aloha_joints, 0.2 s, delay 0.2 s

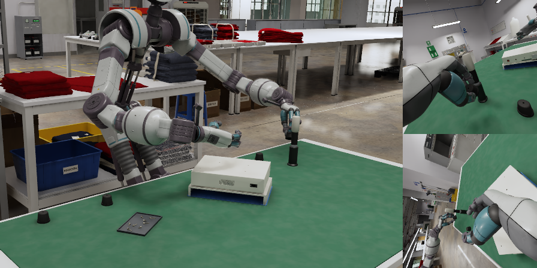R joints 49 46 -15 69 120 -78 30, 733 -374 229, -26 97 0, 85 23 -47, 56, tips 21 20 153, 33 96 154, 9 96 155. L joints 58 42 -47 90 85 -27 -20, 804 109 131, 24 -50 -83, -71 49 -50, 24, tips 21 -37 153, 33 -81 154, 9 -82 154. Torso joints 500. Base. Camera 1620 -2029 715, -50 83 -26, 85 52 3
[1.005, 0.726, -0.824, 1.572, 1.489, -0.473, -0.344, 0.20, 0.021, -0.037, 0.153, 0.033, -0.081, 0.154, 0.009, -0.082, 0.154, 0.852, 0.807, -0.269, 1.200, 2.094, -1.360, 0.522, 0.47, 0.021, 0.020, 0.153, 0.033, 0.096, 0.154, 0.009, 0.096, 0.155, 0.500, 0.000, 0.000, 0.000]

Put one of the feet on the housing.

[0.787, 0.560, -0.572, 1.589, 1.911, -0.476, -0.902, 0.08, 0.021, -0.049, 0.150, 0.033, -0.075, 0.152, 0.008, -0.076, 0.151, 0.858, 0.807, -0.269, 1.190, 2.094, -1.368, 0.518, 0.47, 0.022, 0.020, 0.153, 0.033, 0.096, 0.154, 0.009, 0.096, 0.155, 0.500, 0.000, 0.000, 0.000]
